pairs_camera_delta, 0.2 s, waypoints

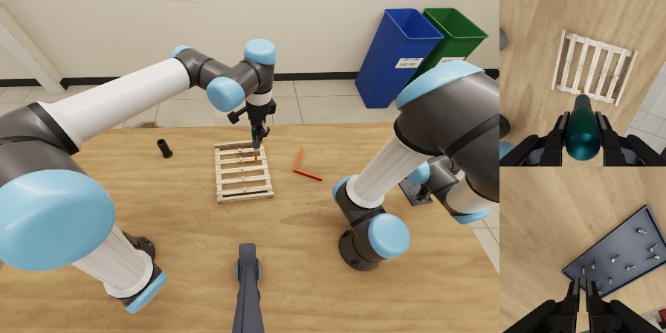R 706 118 877, 17 62 77, 51 -72 47, 8. L 26 -120 740, 0 54 84, -38 -78 50, 37. Camera 850, 0 -53 -85

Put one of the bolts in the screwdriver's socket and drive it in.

R: position x=+2 y=+1 z=+5 rotation rx=+0.0 ry=-0.9 rz=-1.4 grip=+1 | L: position x=+0 y=-1 z=-1 grip=-10
